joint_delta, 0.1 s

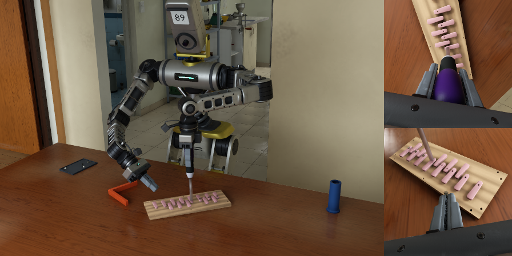R joints 49 10 -55 59 -89 59 -69, 523 66 59, 2 80 -60, 100 0 3, 2. L joints 96 41 -100 88 -85 84 -28, 495 206 183, -1 1 -100, -97 -26 0, 34. Torso joints 403. Base. Camera 1817 891 829, -84 -43 -33, -45 89 -2

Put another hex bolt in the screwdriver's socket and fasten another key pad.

R495448503429508474474501 L493501497500496490498490 B500500500
